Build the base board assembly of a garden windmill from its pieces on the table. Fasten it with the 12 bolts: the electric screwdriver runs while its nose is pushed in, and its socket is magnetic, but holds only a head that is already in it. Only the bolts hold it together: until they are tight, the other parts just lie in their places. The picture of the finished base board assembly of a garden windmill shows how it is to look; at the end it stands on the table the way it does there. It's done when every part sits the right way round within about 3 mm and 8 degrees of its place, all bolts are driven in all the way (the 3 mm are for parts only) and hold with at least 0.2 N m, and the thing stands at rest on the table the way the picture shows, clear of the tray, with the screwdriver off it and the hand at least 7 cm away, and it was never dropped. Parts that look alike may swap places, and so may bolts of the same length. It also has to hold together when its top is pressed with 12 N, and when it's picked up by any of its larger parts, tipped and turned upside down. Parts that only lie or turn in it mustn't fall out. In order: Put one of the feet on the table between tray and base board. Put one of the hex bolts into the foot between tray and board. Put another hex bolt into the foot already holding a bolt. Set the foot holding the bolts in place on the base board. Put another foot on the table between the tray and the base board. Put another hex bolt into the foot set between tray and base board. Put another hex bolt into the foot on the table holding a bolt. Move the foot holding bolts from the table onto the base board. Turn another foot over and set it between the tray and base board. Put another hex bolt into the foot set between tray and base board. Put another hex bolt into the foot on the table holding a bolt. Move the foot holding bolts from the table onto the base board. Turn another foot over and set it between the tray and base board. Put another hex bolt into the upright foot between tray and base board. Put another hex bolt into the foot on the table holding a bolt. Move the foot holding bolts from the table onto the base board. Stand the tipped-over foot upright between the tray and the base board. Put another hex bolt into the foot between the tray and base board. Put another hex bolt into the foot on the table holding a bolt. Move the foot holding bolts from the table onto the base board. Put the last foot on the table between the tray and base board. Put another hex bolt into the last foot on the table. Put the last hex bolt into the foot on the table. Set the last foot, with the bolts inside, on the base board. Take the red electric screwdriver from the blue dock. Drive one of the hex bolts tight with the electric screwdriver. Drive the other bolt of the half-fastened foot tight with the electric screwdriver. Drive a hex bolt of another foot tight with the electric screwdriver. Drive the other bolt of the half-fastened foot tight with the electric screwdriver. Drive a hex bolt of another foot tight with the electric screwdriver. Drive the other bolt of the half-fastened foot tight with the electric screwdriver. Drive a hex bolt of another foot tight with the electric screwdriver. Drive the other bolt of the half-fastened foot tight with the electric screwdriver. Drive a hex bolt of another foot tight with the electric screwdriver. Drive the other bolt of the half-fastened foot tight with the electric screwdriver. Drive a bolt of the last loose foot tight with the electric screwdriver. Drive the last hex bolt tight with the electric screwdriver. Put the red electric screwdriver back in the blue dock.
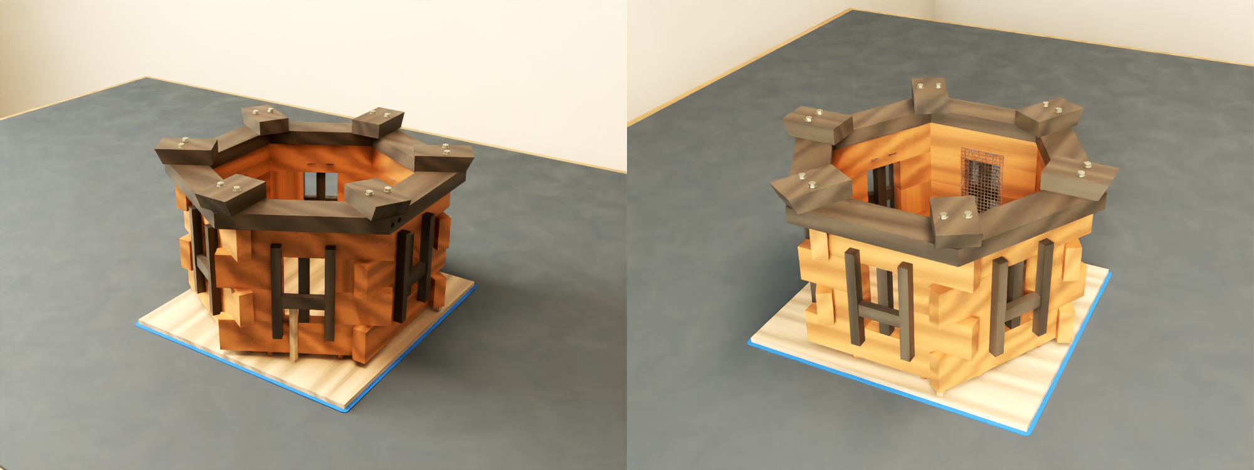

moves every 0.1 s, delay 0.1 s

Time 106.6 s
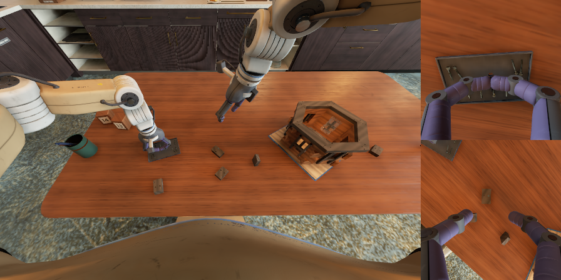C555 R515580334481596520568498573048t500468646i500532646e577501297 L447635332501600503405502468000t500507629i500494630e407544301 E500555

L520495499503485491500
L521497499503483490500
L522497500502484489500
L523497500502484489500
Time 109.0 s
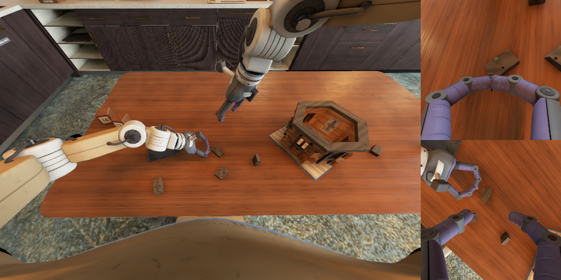C555 R515579334481596520568498573048t500468646i500532646e577500297 L502631335569565532526518405000t500507630i500494630e403577286 E500555

L520499499493490485500
L518502500492490485500
L514506499494493488500
L511512499497496493500i500507496
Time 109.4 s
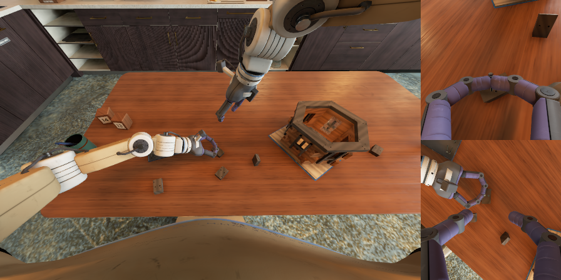C555 R515579334481596520568498573048t500468646i500532646e577500297 L509632335577554535540502408000t500507630i500494630e407584282 E500555

L508513499t500498499i500505497
L504511498
L500506498
L499502499
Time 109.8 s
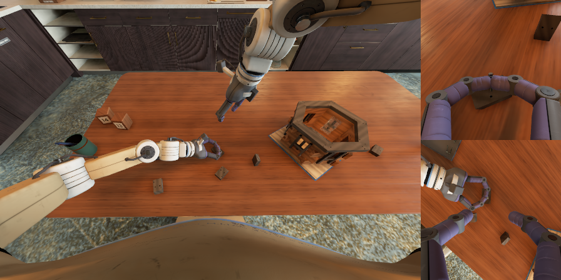C555 R515579334481596520568498573048t500468646i500532646e577500297 L511637335578552535541500409000t500507630i500494630e410587280 E500555

hold
hold
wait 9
L499500498
L498501497
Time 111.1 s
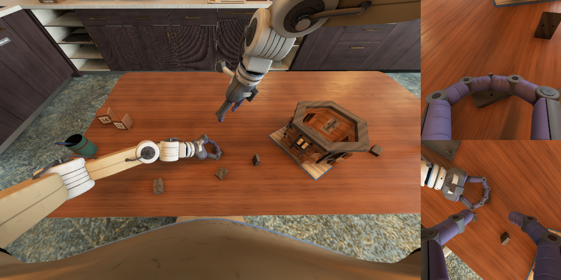C555 R515579334481596520568498573048t500468646i500532646e577500297 L511637335578552535541500409000t500507630i500494630e410587280 E500555

L498501498
L499501499
hold
L500499498
